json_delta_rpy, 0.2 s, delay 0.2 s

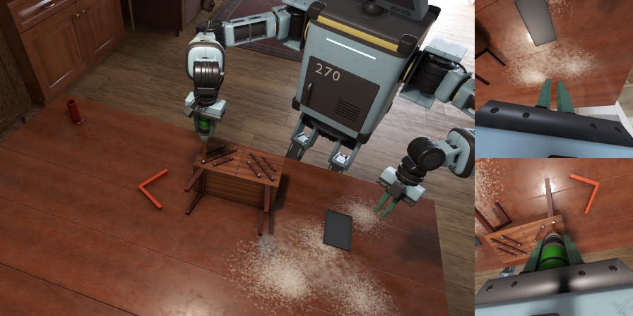R 537 -236 303, -1 -1 -100, 35 -94 0, 37. L 406 328 252, 34 -5 -94, 17 98 1, 12. Base. Camera 1143 270 1019, -59 -36 -73, -60 79 9

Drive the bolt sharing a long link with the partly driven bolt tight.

{"right": {"position": {"x": -0.1, "y": -0.6, "z": -0.7}, "grip": 0.00}}
